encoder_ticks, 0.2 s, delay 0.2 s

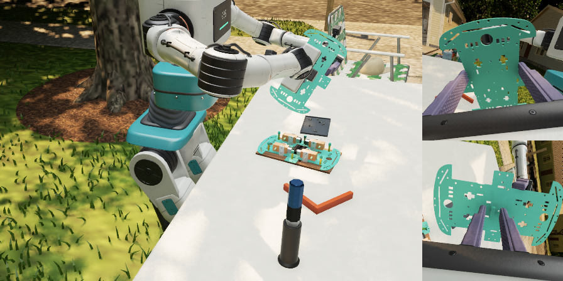R joints 91 50 -102 120 -47 21 -118, 396 40 252, 5 91 -40, 44 34 83, 27. L joints 43 51 -52 91 -22 71 -69, 417 82 277, -20 -98 9, -89 22 39, 98. Torso joints 348. Base. Camera 451 -1186 658, -25 85 -47, 96 27 -1
3082,2617,887,3408,1511,2286,705,27,2534,2623,1461,3081,1799,2858,1258,98,348,0,0,2048

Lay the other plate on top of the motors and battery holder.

3084,2602,879,3405,1502,2272,715,27,2534,2623,1461,3081,1800,2858,1258,88,348,0,0,2048
